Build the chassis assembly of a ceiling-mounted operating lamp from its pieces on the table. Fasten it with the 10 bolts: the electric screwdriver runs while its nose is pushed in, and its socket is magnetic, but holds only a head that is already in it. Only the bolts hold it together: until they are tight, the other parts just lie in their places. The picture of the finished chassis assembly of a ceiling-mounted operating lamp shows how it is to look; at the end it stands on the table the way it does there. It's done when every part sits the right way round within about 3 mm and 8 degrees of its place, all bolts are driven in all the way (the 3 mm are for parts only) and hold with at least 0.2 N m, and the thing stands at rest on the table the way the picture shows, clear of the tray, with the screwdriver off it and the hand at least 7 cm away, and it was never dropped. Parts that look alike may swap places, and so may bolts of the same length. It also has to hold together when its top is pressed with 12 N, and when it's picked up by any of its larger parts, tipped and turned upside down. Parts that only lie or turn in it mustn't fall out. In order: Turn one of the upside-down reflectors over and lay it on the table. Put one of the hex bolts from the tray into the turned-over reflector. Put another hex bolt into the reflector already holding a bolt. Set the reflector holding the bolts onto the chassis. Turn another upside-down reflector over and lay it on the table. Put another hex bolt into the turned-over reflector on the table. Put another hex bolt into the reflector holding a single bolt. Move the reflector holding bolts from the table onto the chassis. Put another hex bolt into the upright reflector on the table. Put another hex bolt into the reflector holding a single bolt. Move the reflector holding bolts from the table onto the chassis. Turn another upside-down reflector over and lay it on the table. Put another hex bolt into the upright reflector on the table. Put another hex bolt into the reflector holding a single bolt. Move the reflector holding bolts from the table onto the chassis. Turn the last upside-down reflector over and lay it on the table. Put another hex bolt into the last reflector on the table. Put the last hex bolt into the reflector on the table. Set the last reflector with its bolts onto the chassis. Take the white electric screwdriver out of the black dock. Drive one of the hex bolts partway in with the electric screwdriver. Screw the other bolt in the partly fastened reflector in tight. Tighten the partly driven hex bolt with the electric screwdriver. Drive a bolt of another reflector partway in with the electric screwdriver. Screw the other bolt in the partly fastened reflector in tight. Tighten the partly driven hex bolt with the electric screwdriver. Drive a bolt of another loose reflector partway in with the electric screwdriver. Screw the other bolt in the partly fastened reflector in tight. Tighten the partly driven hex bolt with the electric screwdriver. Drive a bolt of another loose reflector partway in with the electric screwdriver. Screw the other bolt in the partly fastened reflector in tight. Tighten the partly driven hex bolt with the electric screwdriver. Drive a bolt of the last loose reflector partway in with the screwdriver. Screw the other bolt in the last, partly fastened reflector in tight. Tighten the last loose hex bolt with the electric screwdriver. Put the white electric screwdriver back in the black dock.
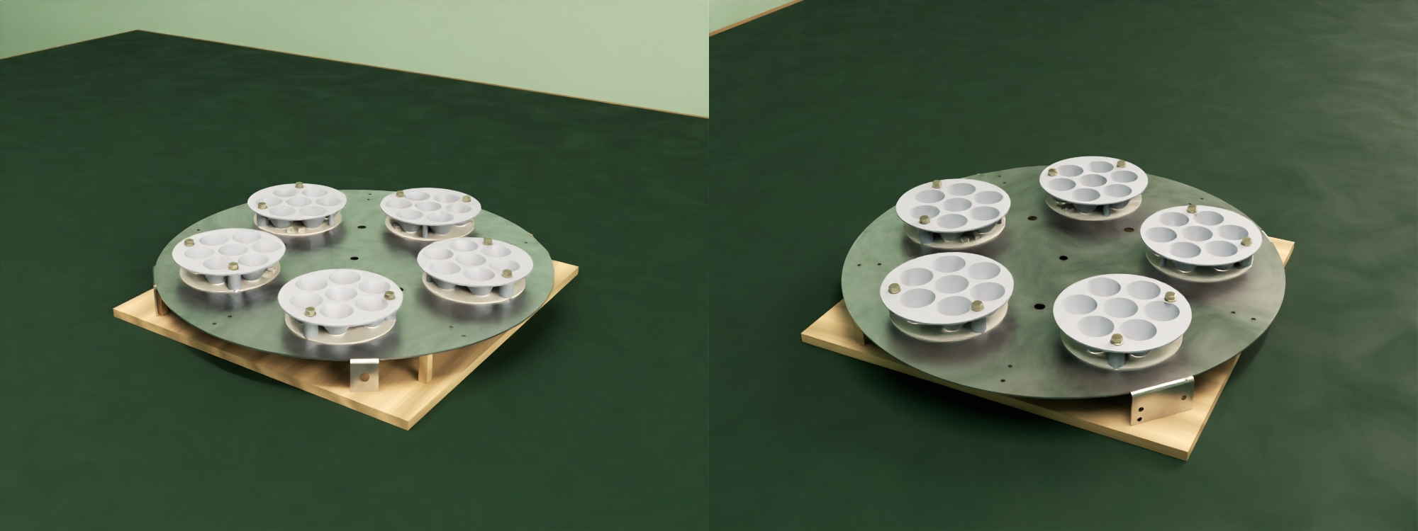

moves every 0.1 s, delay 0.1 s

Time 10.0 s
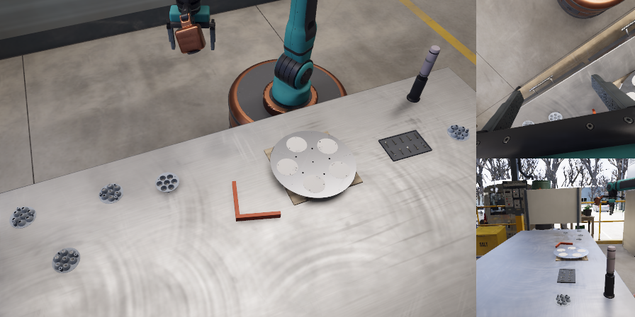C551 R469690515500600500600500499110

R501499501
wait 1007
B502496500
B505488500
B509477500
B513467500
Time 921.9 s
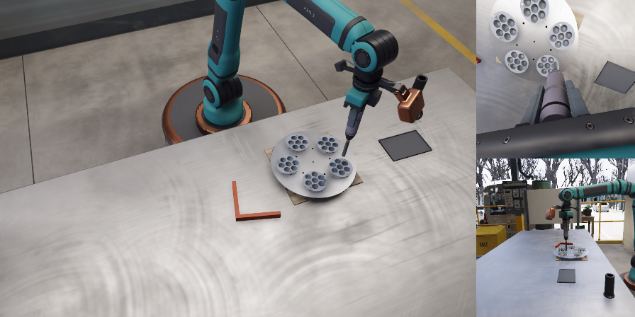C551 R585706452501600499560500580033

hold
hold
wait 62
R500500501
R500502500
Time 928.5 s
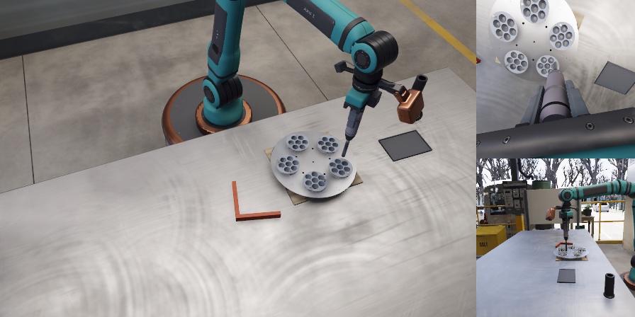C551 R585706452501600499560500580033

R501504499
R500503499
hold
R499500501
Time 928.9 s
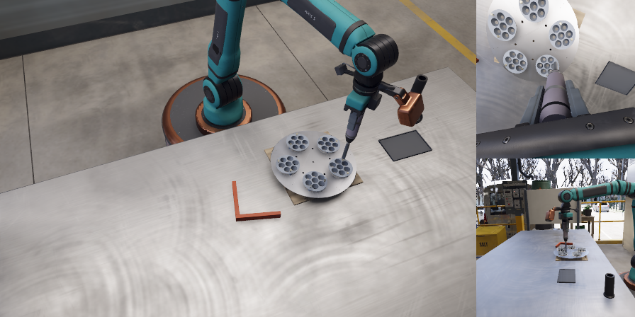C551 R586708452501600499560500580033

R499501501
R499501501
R499501501
R499500501
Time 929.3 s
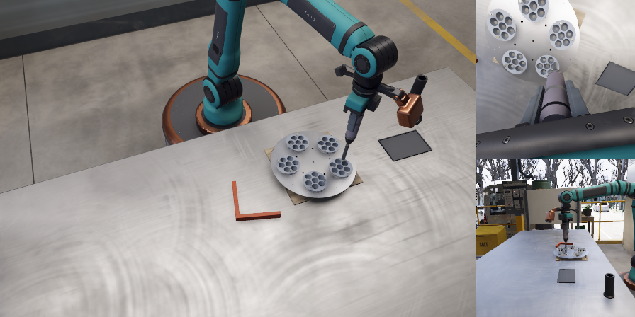C551 R586709452501600499560500580033

R499500501
R499501501
R499502501
hold
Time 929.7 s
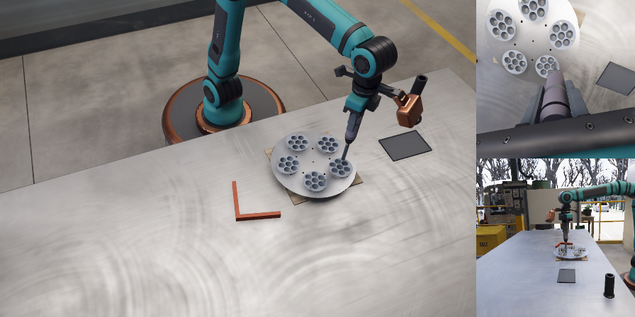C551 R586709452501600499560500580032

R499502500
hold
hold
R499501501
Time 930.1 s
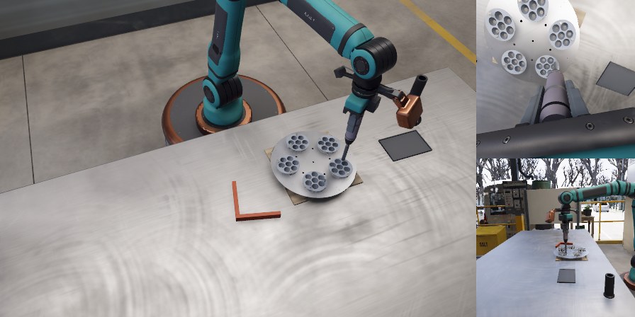C551 R586710452501600499560500580033

hold
R499501501
R499501501
R499502501
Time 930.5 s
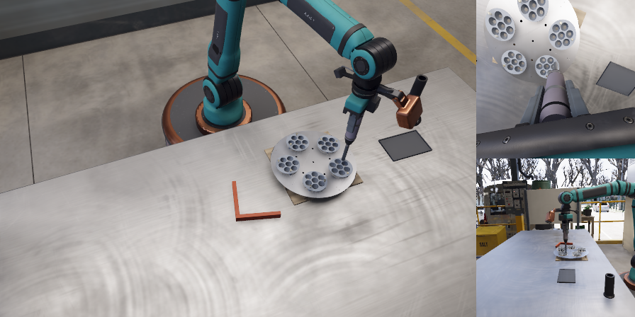C551 R586710452501600499560500580033

hold
R499502501
R499502501
hold
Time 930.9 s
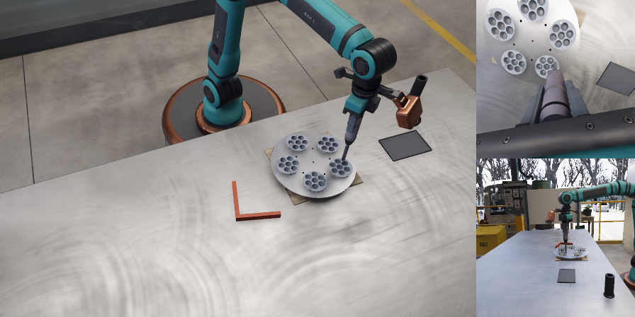C551 R586710452501600499560500580033

R499502501
R499502501
hold
R499502501
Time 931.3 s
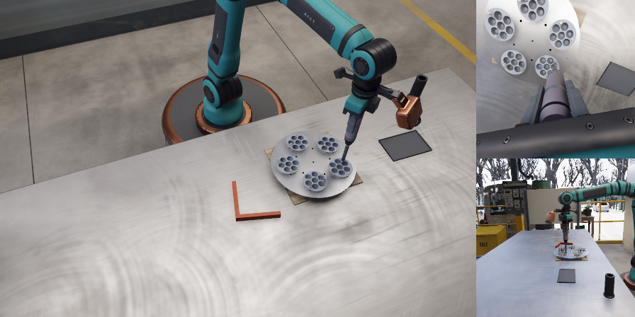C551 R586711452501600499560500580033

hold
hold
R499502501
hold
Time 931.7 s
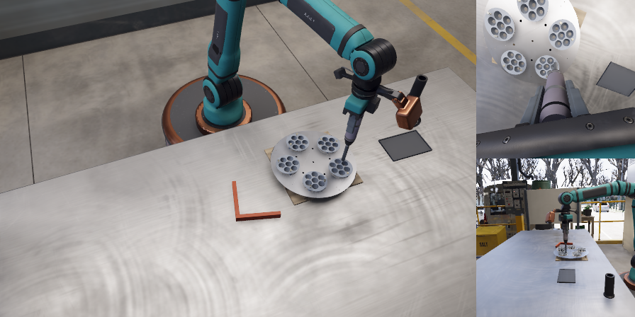C551 R586711452501600499560500580033

hold
R499502501
hold
hold
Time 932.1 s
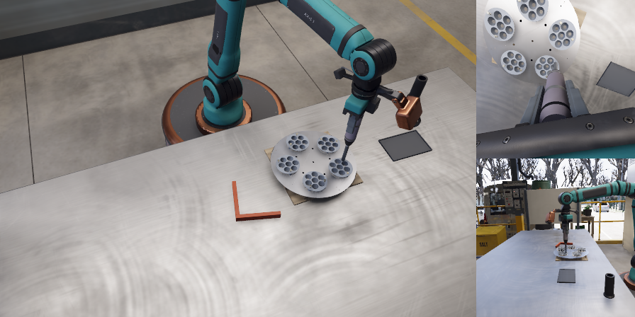C551 R586711452501600499560500580033

hold
hold
R499502501
hold
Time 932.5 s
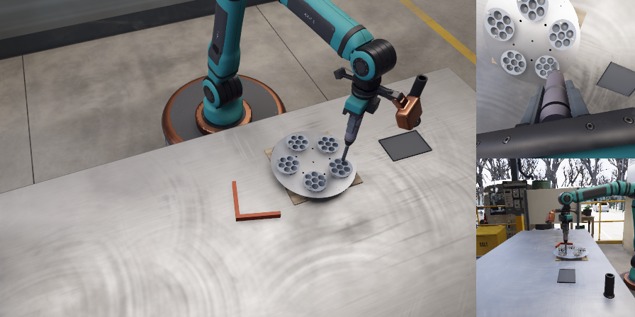C551 R586711452501600499560500580033

hold
hold
hold
hold
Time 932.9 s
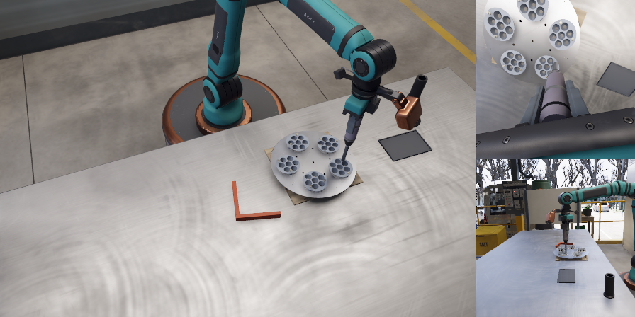C551 R586711452501600499560500580033

hold
hold
hold
hold
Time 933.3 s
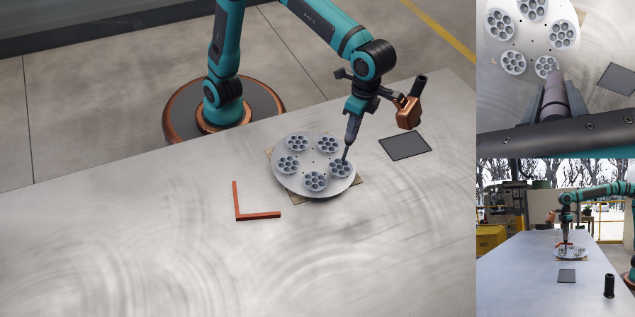C551 R586711452501600499560500580033

hold
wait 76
R498501499501500499500
R495499496503500497500
R493499493505500495500
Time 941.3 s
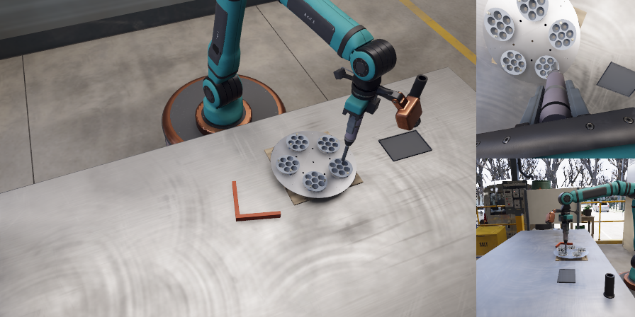C551 R585711451502600500560499580033

R491499491507500494500
R491501490507500494500
R490501490508500493500
R490502490508500493500
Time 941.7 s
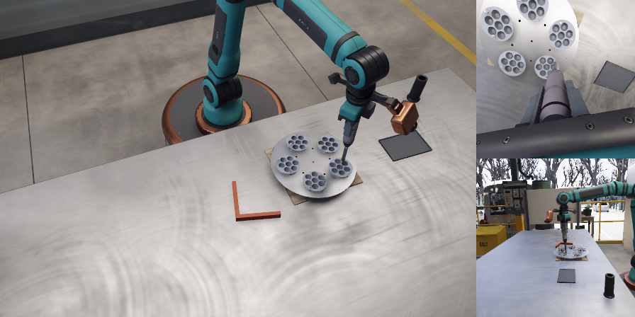C551 R583711448509599509559487580033

R490501490508500493500
R490502490508500493500
R489502490508500493500
R490502490507500493500
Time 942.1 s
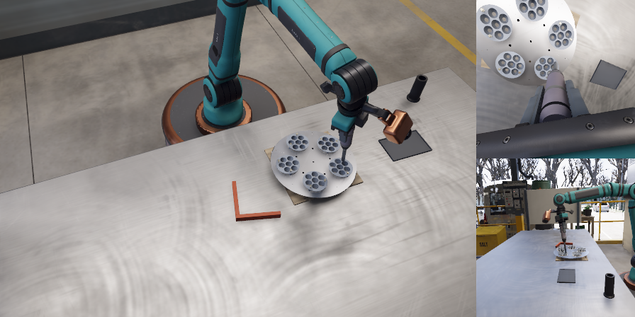C551 R580712444518596520557473578033

R490502491506500494500
R491501492505501495500
R491501492505501495500
R492498493504500497500
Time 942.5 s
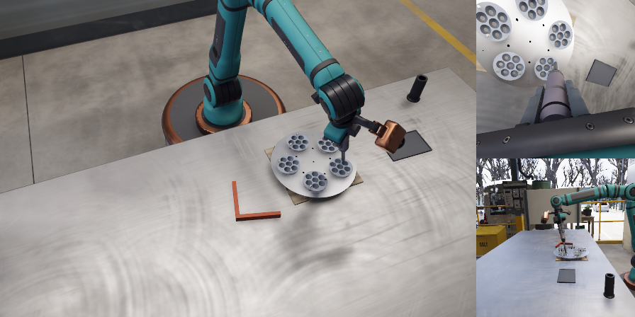C551 R577713441525593528555463575033

R494495494
R496492498
R498489500499500501500
R497487499497500502500
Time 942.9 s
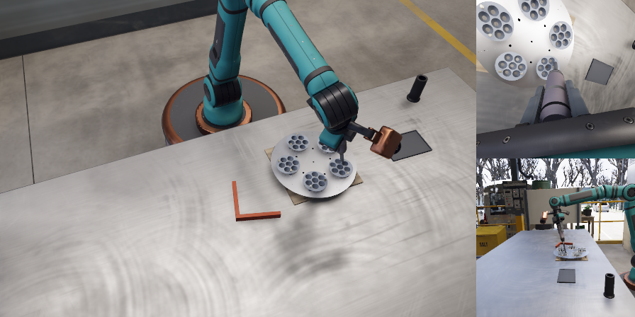C551 R575712439527591531554459573033

R496485497495500504500
R494484494492500506500
R492482492489501508500
R490482491487501510500
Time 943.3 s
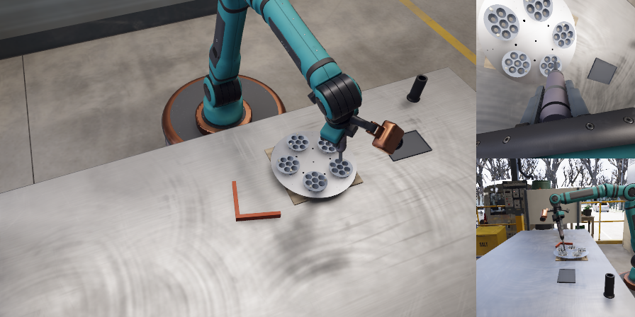C551 R574708437522594524556467576033

R489485491486500511500
R489489491486500511500
R491493491487500510500
R492497493489500508500
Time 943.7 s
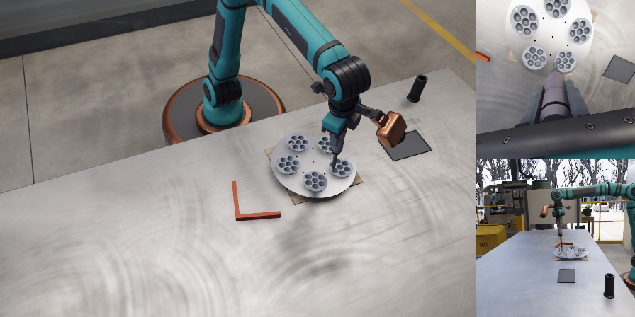C551 R570703433509599508560488579032

R494503495492500506500
R496506498495500504500
R497506500
R498503501
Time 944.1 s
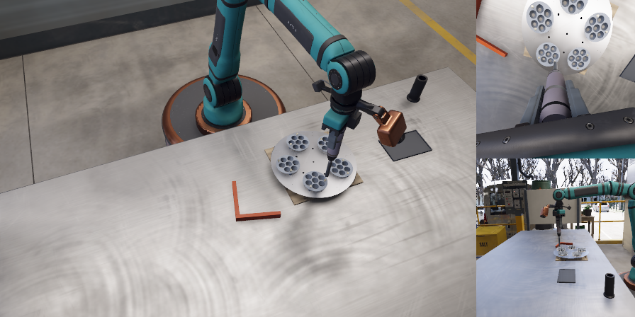C551 R569705431502600499560500580033

R499500501
R499499501
hold
hold
hold
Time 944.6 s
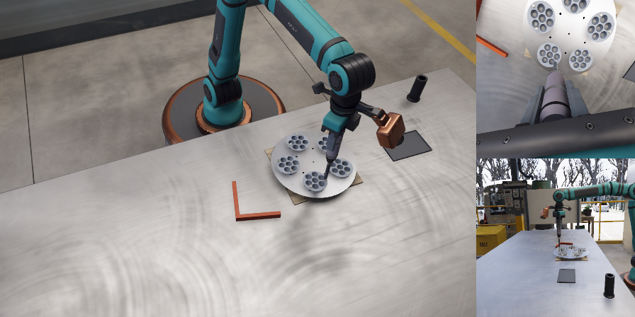C551 R568706431502600498560500580033

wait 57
R500498501
R500499501
R501501501
R500501501
R500501502
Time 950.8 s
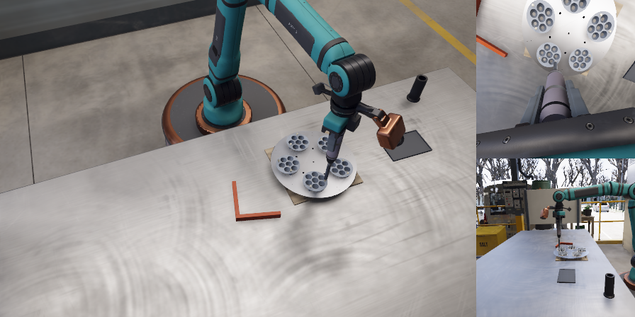C551 R569707431502600498560500580033

R499500501
R499500501
R499501501
R499501501
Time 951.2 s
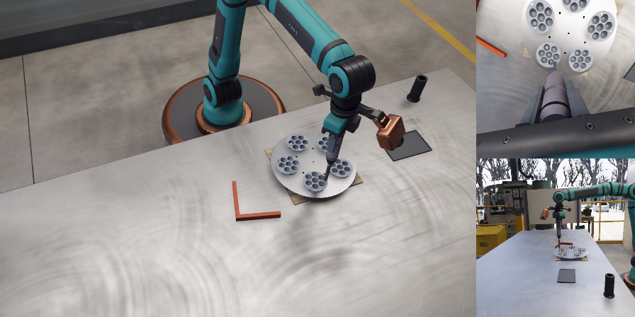C551 R569708431502600498560500580033

R499500501
R499499501
R499499501
hold
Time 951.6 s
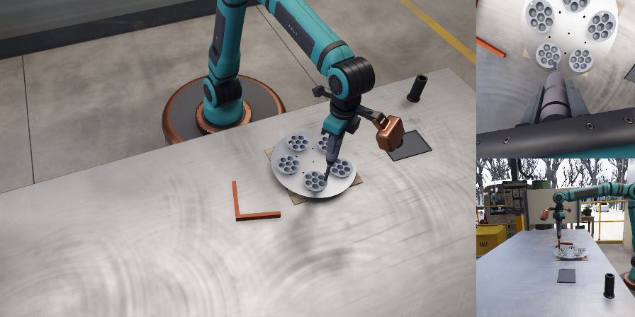C551 R569709431502600498560500580033

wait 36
R499499501
R499500501
hold
R499501501
hold
R499501501
R499501501
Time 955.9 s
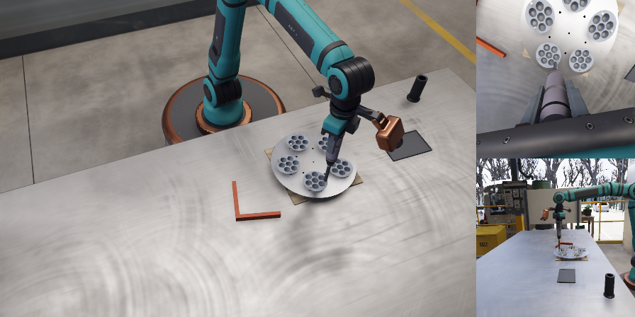C551 R569709431502600498560501580033

R499502501
hold
R499502501
R499502501
hold
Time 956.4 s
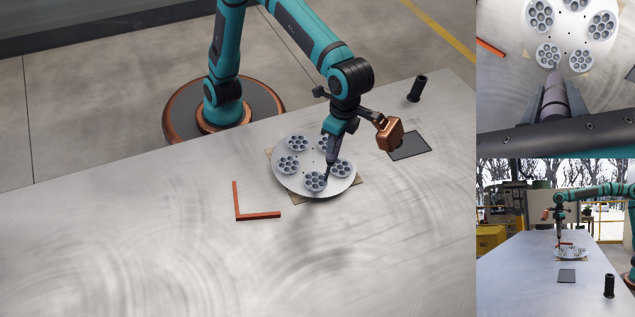C551 R569709431502600498560500580033

R499503501
hold
R499503501
hold
